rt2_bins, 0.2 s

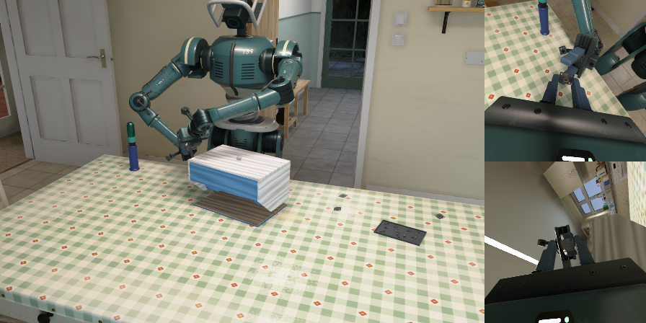R 389 -123 182, 85 31 43, 31 37 -87, 36. L 409 -96 194, -48 -58 -66, -76 65 -1, 25. Base. Camera 1878 649 757, -88 -31 -36, -33 94 0

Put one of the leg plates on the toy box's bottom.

0 122 122 127 128 128 128 171 130 140 133 128 107 118 201 128 128 128
